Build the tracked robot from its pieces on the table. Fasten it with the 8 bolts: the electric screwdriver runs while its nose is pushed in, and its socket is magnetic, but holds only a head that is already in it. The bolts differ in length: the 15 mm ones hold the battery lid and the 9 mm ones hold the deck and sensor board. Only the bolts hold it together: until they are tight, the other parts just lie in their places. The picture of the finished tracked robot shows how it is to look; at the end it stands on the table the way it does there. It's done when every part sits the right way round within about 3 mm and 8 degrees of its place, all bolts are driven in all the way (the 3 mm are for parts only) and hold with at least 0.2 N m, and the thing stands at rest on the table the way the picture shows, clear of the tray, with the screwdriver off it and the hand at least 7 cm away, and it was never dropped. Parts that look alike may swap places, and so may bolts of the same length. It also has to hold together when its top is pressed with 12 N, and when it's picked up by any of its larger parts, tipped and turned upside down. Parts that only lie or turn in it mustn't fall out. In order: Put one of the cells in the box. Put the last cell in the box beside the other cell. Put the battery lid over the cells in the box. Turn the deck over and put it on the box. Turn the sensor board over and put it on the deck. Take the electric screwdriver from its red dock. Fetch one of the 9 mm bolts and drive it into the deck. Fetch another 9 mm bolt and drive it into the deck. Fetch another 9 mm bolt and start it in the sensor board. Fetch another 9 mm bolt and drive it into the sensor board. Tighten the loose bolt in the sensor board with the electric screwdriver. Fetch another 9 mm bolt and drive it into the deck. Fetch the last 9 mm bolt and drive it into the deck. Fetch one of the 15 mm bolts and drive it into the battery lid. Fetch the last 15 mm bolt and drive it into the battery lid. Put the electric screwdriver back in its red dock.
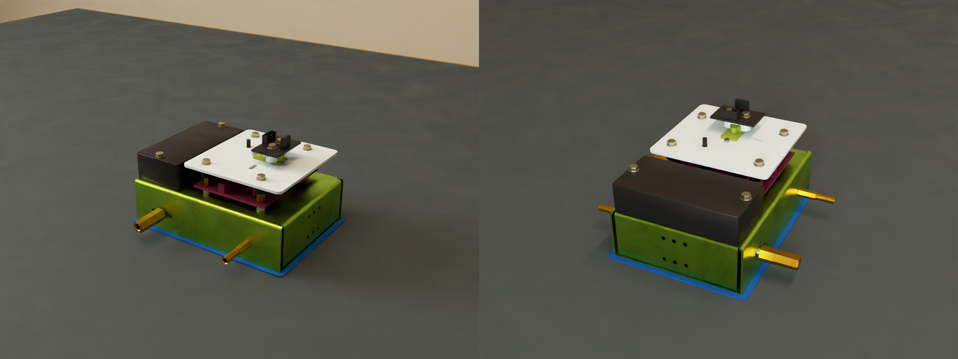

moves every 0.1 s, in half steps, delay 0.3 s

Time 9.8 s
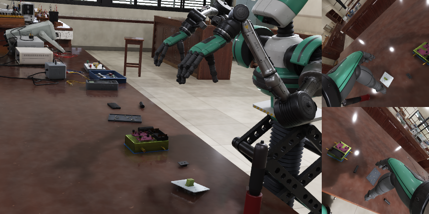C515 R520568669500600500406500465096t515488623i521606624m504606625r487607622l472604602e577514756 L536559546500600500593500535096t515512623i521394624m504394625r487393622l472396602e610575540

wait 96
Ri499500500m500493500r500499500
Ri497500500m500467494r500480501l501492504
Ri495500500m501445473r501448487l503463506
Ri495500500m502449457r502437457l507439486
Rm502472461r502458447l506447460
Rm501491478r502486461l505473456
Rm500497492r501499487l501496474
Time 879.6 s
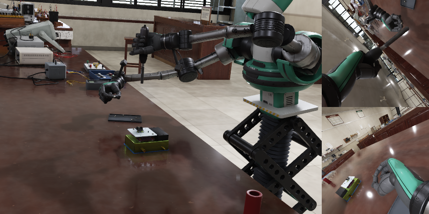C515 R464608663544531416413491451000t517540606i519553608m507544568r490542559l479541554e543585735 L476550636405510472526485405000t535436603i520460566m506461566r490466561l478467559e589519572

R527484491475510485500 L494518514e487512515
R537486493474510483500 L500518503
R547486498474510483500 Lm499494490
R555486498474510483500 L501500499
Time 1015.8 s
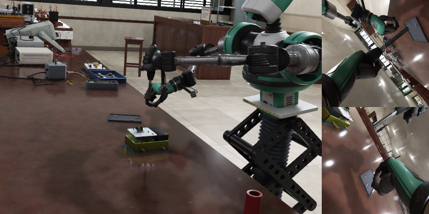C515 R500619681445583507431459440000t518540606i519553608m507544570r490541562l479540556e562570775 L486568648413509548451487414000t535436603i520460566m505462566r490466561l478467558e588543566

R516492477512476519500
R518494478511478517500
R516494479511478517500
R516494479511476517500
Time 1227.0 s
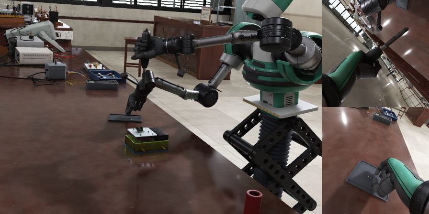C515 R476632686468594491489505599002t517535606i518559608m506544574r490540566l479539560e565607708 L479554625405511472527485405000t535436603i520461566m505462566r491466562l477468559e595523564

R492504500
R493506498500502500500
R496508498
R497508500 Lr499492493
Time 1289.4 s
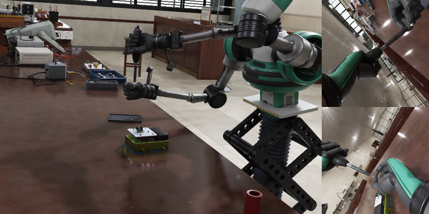C515 R484592655515476404401500485000t518540606i519553608m507544564r490543557l478541552e580614733 L469553650405510472527485405000t535436603i520461566m505462566r491466562l478468559e580523583

Re498498504 L500480500r499492493
hold
L501488501
hold
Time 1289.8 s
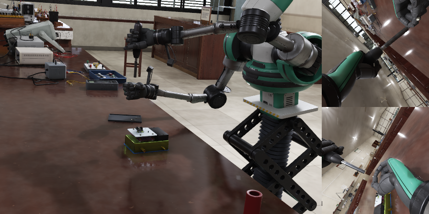C515 R484592655515476404401500485000t518540606i519553608m507544564r490543557l478541552e580614733 L470548650405510472527485405000t535436603i520461566m506462566r491466562l478468559e581519584

Lm500492494
Lr498492492
hold
Ll500490489
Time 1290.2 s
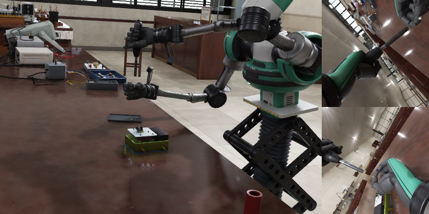C515 R484592655515476404401500485000t518540606i519553608m507544564r490543557l478541552e580614733 L470547650405510472527485405000t535436603i520461566m506462566r491466562l478468559e582517585

hold
Lr499492493
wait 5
R501500501
R499502514
R496506528t500503498i500497498m500500501r500499501l501500501
R493508537501500501500
R491512538506498503500m500500502l500499501 Lr500492493
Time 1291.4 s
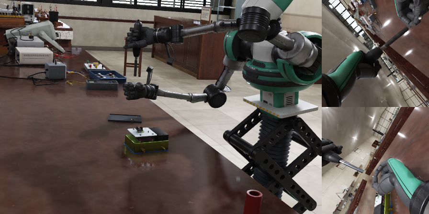C515 R484592655515476404401500485000t518540606i519553608m507544564r490543557l478541552e580614733 L469547650405510472527485405000t535436603i520461566m506462566r490466562l478468559e582517585

R489518532517494506500r500500501l500499501 Ll500491488
R486520529525492509500
R486522524531490512500r500500501
R489522521532490514500
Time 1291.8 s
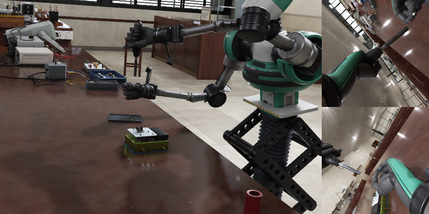C515 R483595663516479404401499484000t518540606i519553608m507544566r490542558l478541553e579612737 L470547650405510472527485405000t535436603i520461566m506462566r491466562l478468559e582517585

R489522518532490514500m500500501 Lr499492493
R488524517533490513500 Lm499492494
R488524517533490513500l500500501
R488522519533490513500
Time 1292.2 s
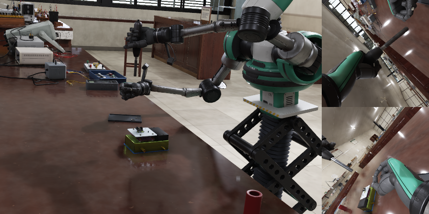C515 R480600667523499403403495477000t518540606i519553608m507544566r490542559l478540553e574609742 L469547650405510472527485405000t535436603i520461566m506462566r491466562l478468559e582517585

R489520518533488513500
R488522517533488513500
R488522517532490514500l501500500
R488522517532490514500
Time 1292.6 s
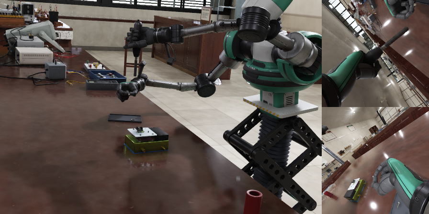C515 R478607672530528409406493467000t518540606i519553608m507544567r490542559l478540554e566602748 L469547650405510472527485405000t535436603i520461566m505462566r491466562l478468559e582517585

R488522517533490513500 Lr498492493
R488522517533490513500e474470513 Ll499491489
R490522515533490513500
R490522515532490514500r500500501
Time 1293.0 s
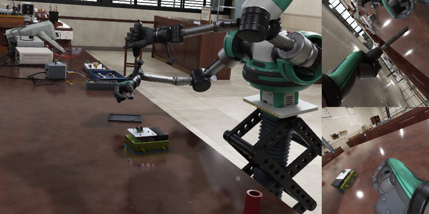C515 R475612675533548419409493459000t518540606i519553608m507544567r490542559l479540554e561598750 L469547650405510472527485405000t535436603i520461566m505462566r491466562l478468559e582517585

R490524515532490514500i500498499
R491524514533490513500 Lm500492493
R490524515533490513500
R488524514532490514500 Lr499492493
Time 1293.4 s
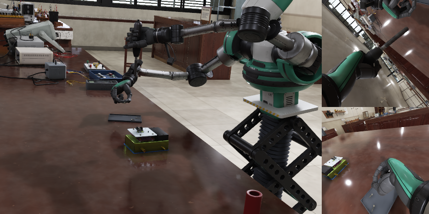C515 R472619679532571438414496450000t518540606i519553608m507544567r490542560l479540554e555591751 L469547650405510472527485405000t535436603i520461566m505462566r490466562l477468559e582517585

R490526512532488514500
R491526511531490512500
R494528508525492509500 Lr500492493
R497528506518494508500t500502499 Ll500491488
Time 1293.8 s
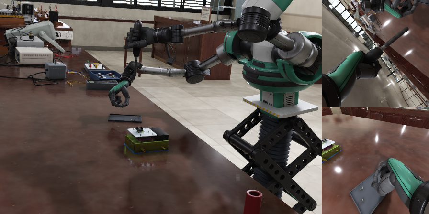C515 R470625683530585457417500444000t518541606i519553608m507544567r490542560l479540554e553589751 L469547650405510472527485405000t535436603i520461566m505462566r490466562l477468559e582517585

R499526501510496505500
R500524500504500502500
R503514500
Lm500492494
